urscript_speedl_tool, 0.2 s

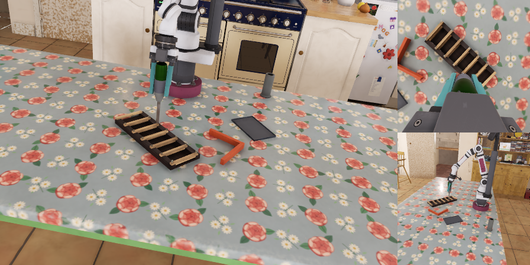R -66 498 1059, -5 97 -23, -98 0 19, 37. Camera 644, 6 51 86, 99 -12 0

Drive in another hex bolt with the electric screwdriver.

speedl(in_tool([0.000, 0.000, 0.000, 0.00, 0.00, 0.00]), a=5)
rq_move(254)
